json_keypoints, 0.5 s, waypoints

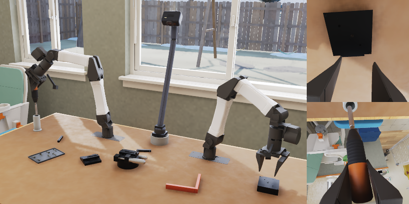R 169 -721 255, 17 -68 -72, 97 25 0, 36. L 191 589 56, -4 -1 -100, -22 -98 2, 63. Camera 1555 667 728, -87 -40 -28, -42 91 2
{"right": {"points": [149.1, -639.7, 341.2, 142.4, -727.8, 255.2, 196.6, -714.1, 255.2]}, "left": {"points": [195.0, 590.5, 176.0, 181.7, 548.6, 56.8, 199.8, 630.1, 55.4]}}

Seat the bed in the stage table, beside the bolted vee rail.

{"right": {"points": [149.7, -639.8, 342.4, 147.7, -726.4, 256.2, 192.2, -715.1, 256.0]}, "left": {"points": [188.2, 600.9, 174.0, 184.8, 557.6, 54.6, 182.9, 641.1, 53.6]}}
